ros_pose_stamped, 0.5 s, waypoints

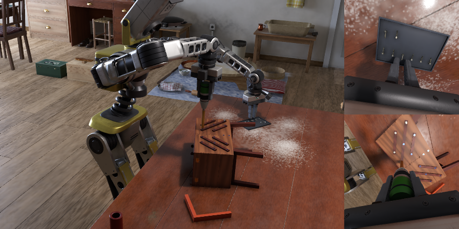R 368 -9 302, 0 0 -100, 100 0 0, 37. L 408 495 31, 0 0 -100, -49 -87 0, 12. Base. Camera 987 -1352 885, -45 79 -41, 86 50 2
right_pose: {position: {x: 0.3678, y: -0.0088, z: 0.3016}, orientation: {x: -0.707, y: -0.707, z: 0.001, w: 0.002}}
right_gripper: {position: 0.0366}
left_pose: {position: {x: 0.4076, y: 0.4953, z: 0.0315}, orientation: {x: -0.968, y: 0.251, z: -0.001, w: 0.000}}
left_gripper: {position: 0.0124}
base: {forward: 0.0000, left: 0.0000, turn_left: 0.000}

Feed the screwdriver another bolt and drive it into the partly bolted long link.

right_pose: {position: {x: 0.3686, y: -0.0093, z: 0.2976}, orientation: {x: -0.707, y: -0.707, z: -0.001, w: 0.002}}
right_gripper: {position: 0.0000}
left_pose: {position: {x: 0.4074, y: 0.4949, z: 0.0168}, orientation: {x: -0.967, y: 0.253, z: 0.000, w: 0.000}}
base: {forward: -0.0006, left: 0.0001, turn_left: 0.000}
